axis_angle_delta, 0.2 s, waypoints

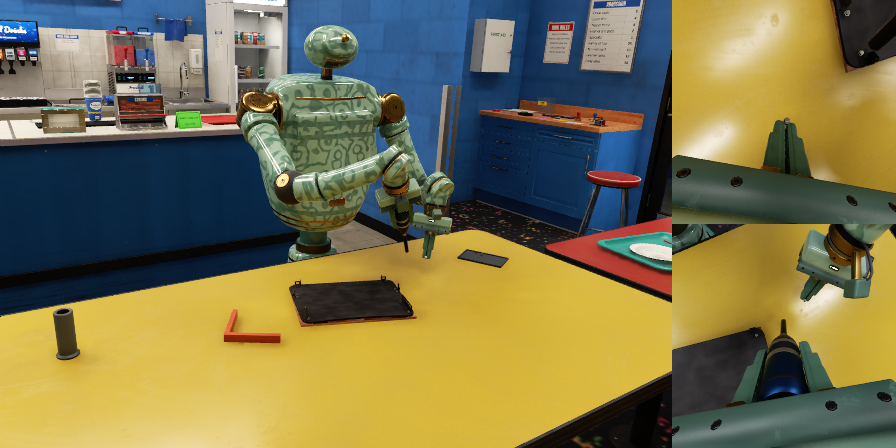R 480 7 222, -29 44 -85, 40 86 31, 36. L 413 166 74, 9 -19 -98, -77 -64 5, 2. Base. Camera 1611 -907 661, -81 50 -30, 52 85 3

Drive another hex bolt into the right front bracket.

right position: -0.1 0.1 -0.1; rotation: 0.55 -0.78 0.29 0.4; gripper: 0.0
left position: 0.5 -4.6 0.6; rotation: -0.50 -0.75 -0.44 6.2; gripper: 0.0
base: 0.0 0.0 0.0
